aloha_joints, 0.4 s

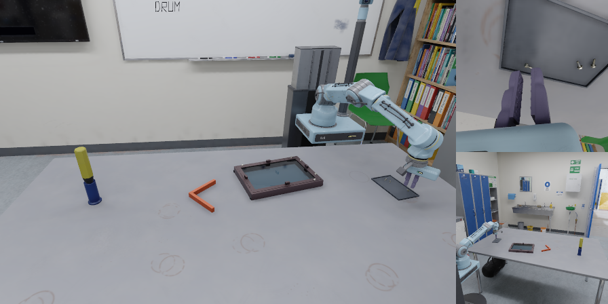R joints 10 68 36 49 -60 85 -134, 753 35 801, 0 1 -100, -79 -61 0, 12. Torso joints 430. Base. Camera 1537 -765 1414, -87 11 -48, 12 99 0
[0.173, 1.183, 0.636, 0.861, -1.047, 1.478, -2.331, 0.17, 0.430, 0.000, 0.000, 0.000]

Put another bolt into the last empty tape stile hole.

[0.165, 1.216, 0.630, 0.838, -1.048, 1.463, -2.339, 0.17, 0.430, 0.000, 0.000, 0.000]
